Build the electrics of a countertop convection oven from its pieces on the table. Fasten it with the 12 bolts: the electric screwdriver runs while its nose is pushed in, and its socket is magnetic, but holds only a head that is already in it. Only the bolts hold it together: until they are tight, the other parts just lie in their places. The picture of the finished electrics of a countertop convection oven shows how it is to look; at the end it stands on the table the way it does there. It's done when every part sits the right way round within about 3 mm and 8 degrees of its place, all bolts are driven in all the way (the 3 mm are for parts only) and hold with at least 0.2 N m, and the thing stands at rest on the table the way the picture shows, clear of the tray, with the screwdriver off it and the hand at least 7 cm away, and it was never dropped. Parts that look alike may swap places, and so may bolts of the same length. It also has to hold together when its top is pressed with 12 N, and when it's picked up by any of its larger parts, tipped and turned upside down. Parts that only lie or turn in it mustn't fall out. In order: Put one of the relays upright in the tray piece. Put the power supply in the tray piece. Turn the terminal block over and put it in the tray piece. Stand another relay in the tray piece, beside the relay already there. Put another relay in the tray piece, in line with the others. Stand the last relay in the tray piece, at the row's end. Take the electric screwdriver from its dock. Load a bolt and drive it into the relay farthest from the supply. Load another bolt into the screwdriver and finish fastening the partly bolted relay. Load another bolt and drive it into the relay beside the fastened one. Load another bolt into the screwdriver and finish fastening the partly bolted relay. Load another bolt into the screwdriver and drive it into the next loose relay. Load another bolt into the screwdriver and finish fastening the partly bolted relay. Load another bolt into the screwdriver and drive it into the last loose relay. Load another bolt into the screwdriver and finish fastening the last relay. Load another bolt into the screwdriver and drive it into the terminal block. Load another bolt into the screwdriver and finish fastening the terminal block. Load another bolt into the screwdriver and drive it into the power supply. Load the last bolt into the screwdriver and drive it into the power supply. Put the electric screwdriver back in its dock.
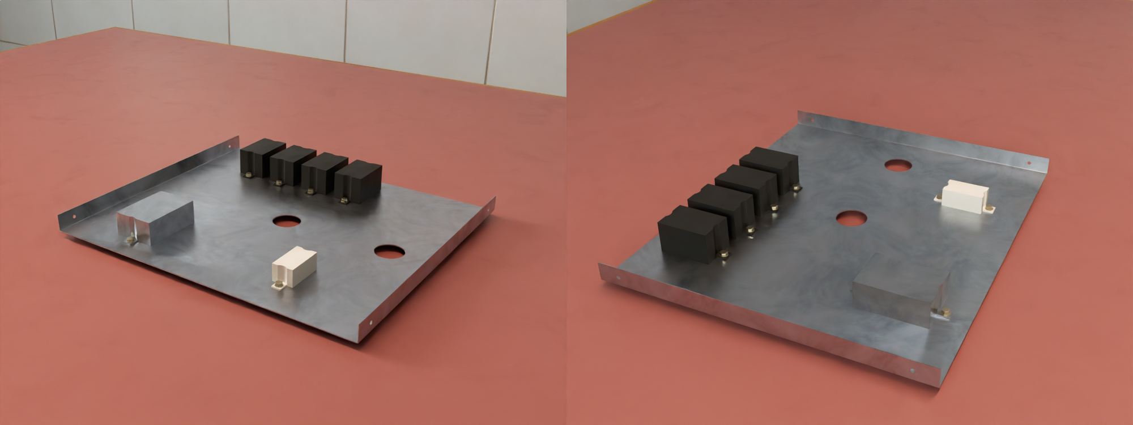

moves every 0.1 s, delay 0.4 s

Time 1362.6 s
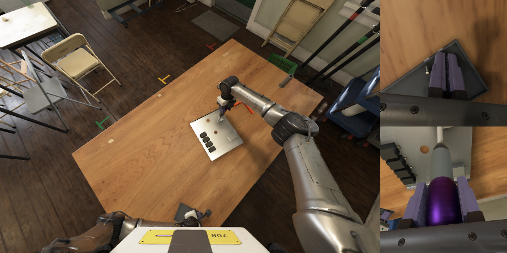C569 R554672342511597478588501547036e590605285 L511719196528595512538500407002e418657198 E500569

R500500500
R500500500
R499500500
hold
hold
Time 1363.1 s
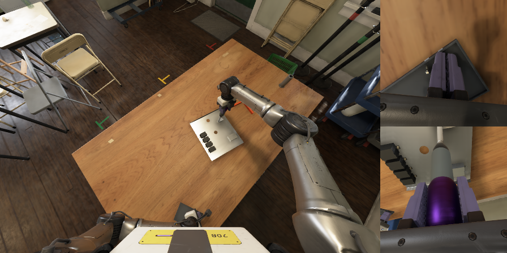C569 R554673342510597478588501547036e590605285 L511719196528595512538500407002e418657198 E500569

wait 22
R500499501
hold
R500499502
hold
hold
R500498501
hold
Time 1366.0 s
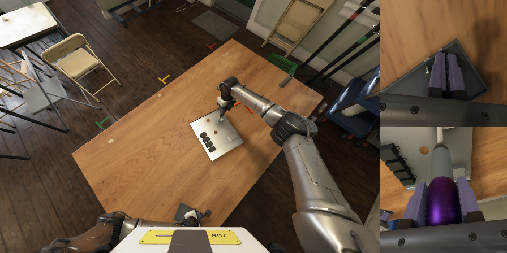C569 R554673342511597478588501547036e589605285 L511719196528595512538500407002e418657198 E500569

hold
hold
hold
hold
hold
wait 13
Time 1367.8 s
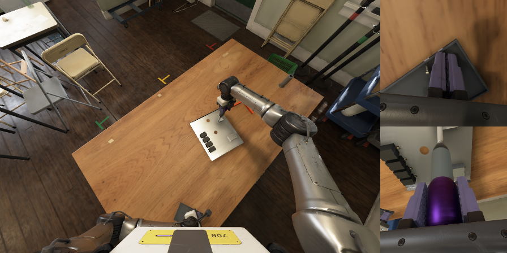C569 R554673342511597478588501547036e589605285 L511719196528595512538500407002e418657198 E500569

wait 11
R500501501
R500503501
R501503500
R501504500
R501505500
hold
R500504499
R501505499
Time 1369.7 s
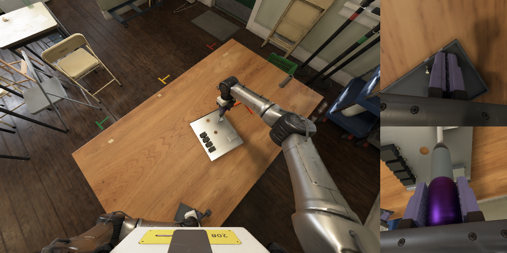C569 R554674343510597477588502547036e589606285 L511719196528595512538500407002e418657198 E500569

R501505499
hold
hold
R501507497
hold
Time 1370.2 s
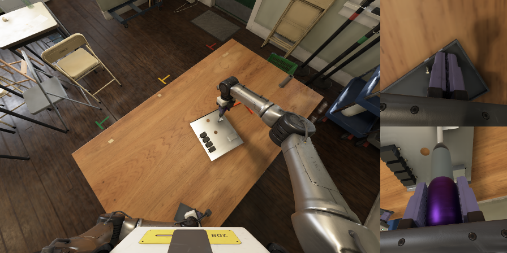C569 R553674343510597478588502547036e588606285 L511719196528595512538500407002e418657198 E500569

hold
R501506496
hold
hold
hold
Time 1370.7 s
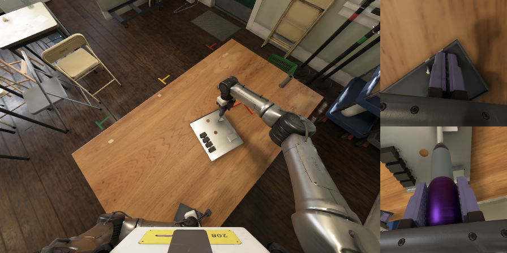C569 R554674343510597479588501547036e588606285 L511719196528595512537500407002e418657198 E500569

hold
hold
R500507497
hold
hold
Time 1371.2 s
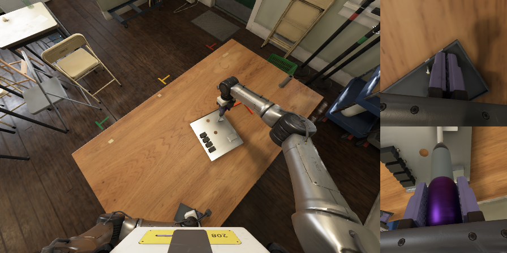C569 R554674343510597478588501547036e589606285 L511719196528595512537500407002e418657198 E500569

R501506496
hold
R501506497
hold
hold
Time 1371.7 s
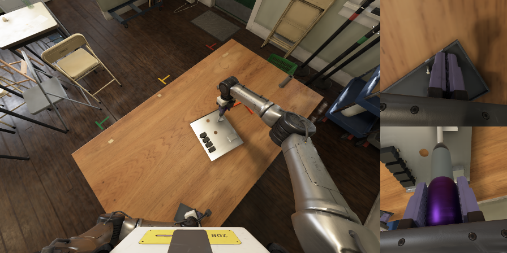C569 R554674343510597479588501547036e588606285 L511719196528595512537500407002e418657198 E500569

R500507497
hold
hold
R501506496
hold
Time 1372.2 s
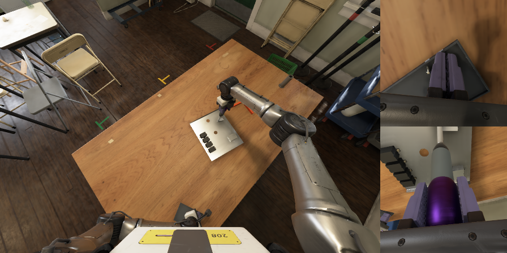C569 R554674343510597479588501547036e588606285 L511719196528595512537500407002e418657198 E500569

hold
R500507497
hold
hold
hold
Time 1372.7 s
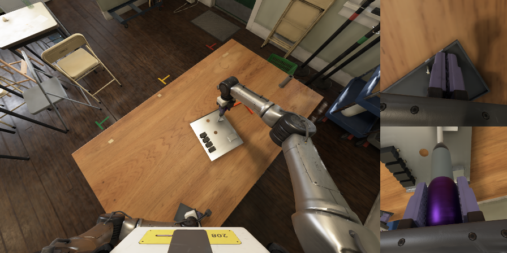C569 R554674343510597478588501547036e589606285 L511719196528595512537500407002e418657198 E500569

R501506496
hold
R501507497
hold
hold
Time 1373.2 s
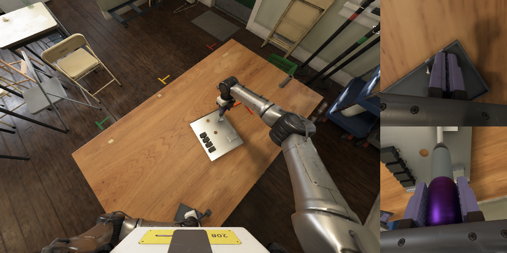C569 R553674343510597478588501547036e588606285 L511719196528595512537500407002e418657198 E500569

hold
hold
R501506496
hold
hold
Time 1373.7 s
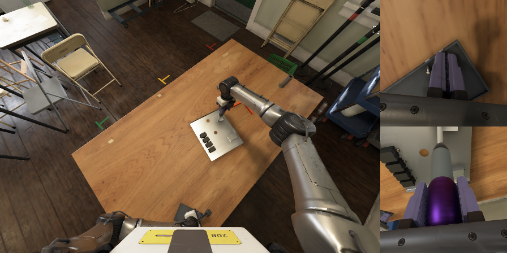C569 R554674343510597479588501547036e588606285 L511719196528595512537500407002e418657198 E500569

hold
hold
hold
Re475558474
hold
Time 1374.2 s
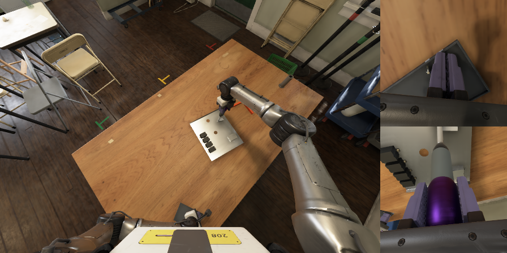C569 R554674343510597478588501547036e589606285 L511719196528595512537500407002e418657198 E500569

R503508495
hold
hold
hold
hold
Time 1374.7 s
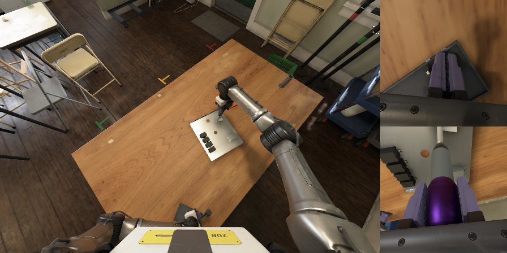C569 R553674343511597479588501548036e583619279 L511719196528595512538500407002e418657198 E500569

hold
hold
hold
hold
hold
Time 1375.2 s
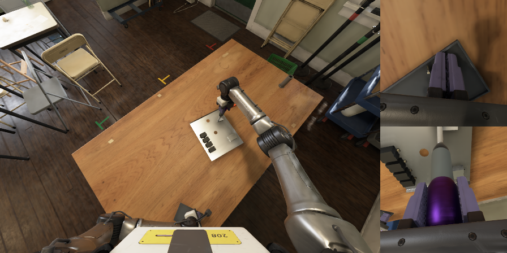C569 R554674343510597479588501548036e583620279 L511719196528595512537501407002e418657198 E500569

hold
hold
hold
hold
hold
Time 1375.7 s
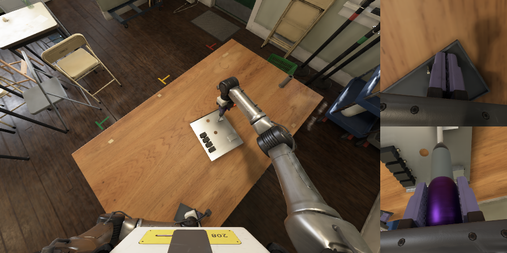C569 R554674343510597478588501548036e583620279 L511719196528595512537501407002e418657198 E500569

hold
hold
hold
hold
hold
